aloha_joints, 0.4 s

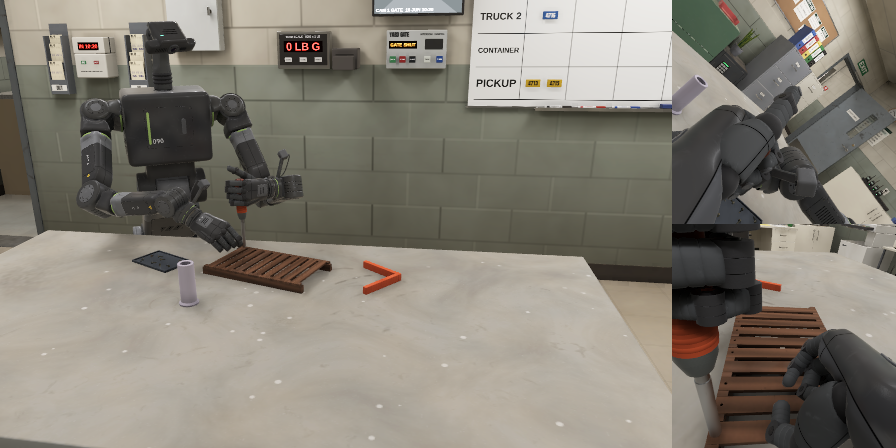R joints 51 8 -49 70 49 -41 26, 600 97 49, -2 58 -82, 92 32 21, 6, tips 17 32 106, 18 62 108, 7 43 74, -10 40 66, -21 39 60. L joints 34 13 -3 81 105 -76 17, 510 78 214, -42 -90 6, -90 42 -9, 0, tips 68 -94 80, 22 -43 74, 5 -38 69, -11 -36 68, -29 -46 74. Torso joints 248. Base. Camera 2131 -222 618, -88 36 -31, 38 92 -1
[0.591, 0.225, -0.053, 1.412, 1.824, -1.327, 0.290, 0.00, 0.068, -0.094, 0.080, 0.022, -0.043, 0.074, 0.005, -0.038, 0.069, -0.011, -0.036, 0.068, -0.029, -0.046, 0.074, 0.886, 0.131, -0.850, 1.226, 0.849, -0.723, 0.457, 0.06, 0.017, 0.032, 0.106, 0.018, 0.062, 0.108, 0.007, 0.043, 0.074, -0.010, 0.040, 0.066, -0.021, 0.039, 0.060, 0.248, 0.000, 0.000, 0.000]

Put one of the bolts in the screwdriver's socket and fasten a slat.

[0.593, 0.225, -0.055, 1.401, 1.826, -1.333, 0.287, 0.00, 0.065, -0.095, 0.080, 0.022, -0.044, 0.070, 0.005, -0.039, 0.064, -0.011, -0.038, 0.065, -0.029, -0.046, 0.073, 0.886, 0.131, -0.850, 1.221, 0.853, -0.720, 0.452, 0.06, 0.017, 0.032, 0.106, 0.018, 0.062, 0.108, 0.007, 0.043, 0.074, -0.010, 0.041, 0.066, -0.021, 0.039, 0.060, 0.248, 0.000, 0.000, 0.000]
